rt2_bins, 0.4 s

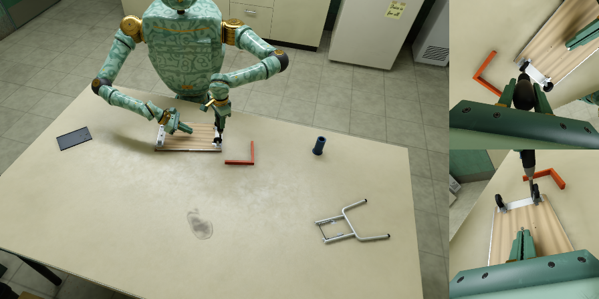R 473 49 809, 0 82 -57, 100 0 0, 2. L 516 194 909, 1 0 -100, -87 -50 0, 34. Base. Camera 1477 246 1854, -65 -2 -76, -4 100 1

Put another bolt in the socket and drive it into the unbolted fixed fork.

0 127 132 115 128 128 128 245 128 128 128 128 128 128 199 128 128 128
